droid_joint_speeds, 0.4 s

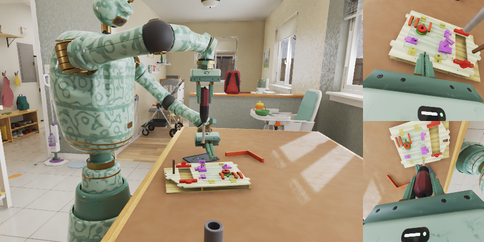R joints 106 19 -93 90 134 -110 1, 486 -52 300, 0 -1 -100, -96 -26 0, 34. L joints 46 25 -65 79 91 -38 146, 521 -6 51, 27 -77 -57, -94 -34 1, 2. Torso joints 338. Base. Camera 536 -992 410, -15 97 -20, 99 15 0

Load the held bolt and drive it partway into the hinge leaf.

[0.00, -0.01, 0.00, 0.00, 0.01, -0.01, 0.00, 0.78, 0.03, 0.23, 0.02, 0.32, -0.03, -0.08, 0.20, 1.00, 0.000, 0.000, 0.000, 0.000]
